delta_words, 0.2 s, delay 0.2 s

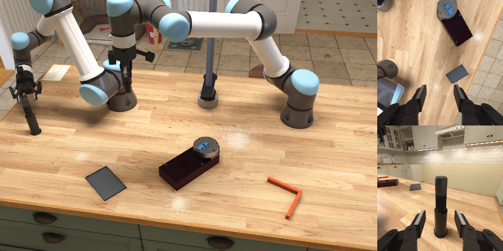R -716 889 1274, 35 19 -92, -94 0 -35, 55. L -215 662 1036, -3 100 0, 10 1 -99, 52. Camera 1025, -1 64 77, 100 1 0

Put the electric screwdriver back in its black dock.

R left 3 up 2 away 8 tipaway 0 L right 0 tipaway 0
